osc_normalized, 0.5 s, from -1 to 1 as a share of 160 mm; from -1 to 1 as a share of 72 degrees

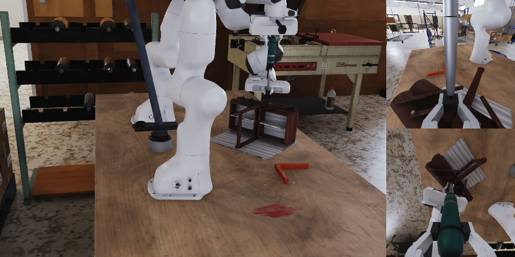R 479 26 437, 1 0 -100, -100 3 -1, 30. L 484 36 222, -34 -93 -14, -94 34 0, 1. Camera -231 -1581 674, 22 91 -34, 98 -22 3

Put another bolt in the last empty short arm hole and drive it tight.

[0.002, -0.010, -0.002, 0.004, 0.001, -0.391, 0.99, 0.000, 0.000, 0.000, 0.000, 0.000, 0.000, 1.00]
